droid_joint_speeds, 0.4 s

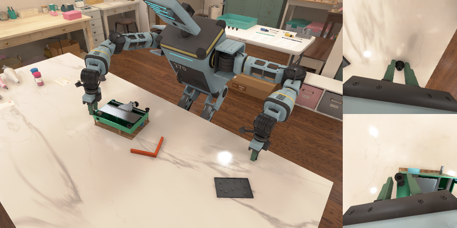R joints 134 13 -121 51 -70 77 -86, 688 -184 102, 7 -11 -99, -87 -49 -1, 38. L joints 114 100 -99 104 -93 74 -86, 341 596 15, 0 1 -100, -100 0 0, 24. Torso joints 339. Base. Camera 1161 777 827, -60 -52 -60, -66 76 1

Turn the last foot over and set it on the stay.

[0.13, 0.27, 0.18, 0.36, 0.23, -0.07, 0.57, 0.62, 0.10, 0.04, 0.31, 0.03, 0.38, 0.38, -0.06, 1.00, 0.000, 0.000, 0.000, 0.000]
